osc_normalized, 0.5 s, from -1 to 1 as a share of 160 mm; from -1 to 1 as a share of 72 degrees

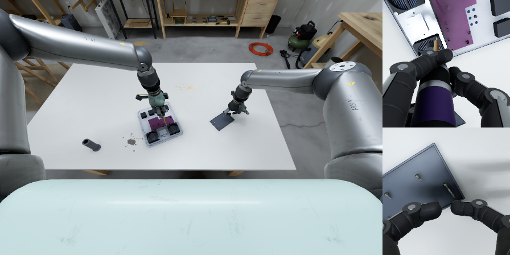R 620 -269 53, 10 -3 -99, 20 -98 5, 9, tips 0 -14 129, 23 102 129, 0 12 130, -23 102 129. L 554 157 186, 6 -4 -100, 100 -1 6, 24, tips 0 9 144, 23 -2 147, 0 -33 146, -23 10 140. Base. Head 0 60. Camera 124 0 748, 49 0 -87, 0 -100 0

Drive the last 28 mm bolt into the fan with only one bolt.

[0.016, -0.016, -0.007, -0.014, 0.003, 0.064, 0.86, 0.000, 0.000, 0.000, 0.000, 0.000, 0.000, 0.000, 0.000, 0.000, 0.000, 0.000, 0.000, 0.000, 0.000, 0.000, 0.000, 0.000, 0.000, 0.85, 0.000, 0.000, 0.000, 0.000, 0.000, 0.000, 0.000, 0.000, 0.000, 0.000, 0.000, 0.000, 0.000, 0.000, 0.000, 0.000, 0.000]
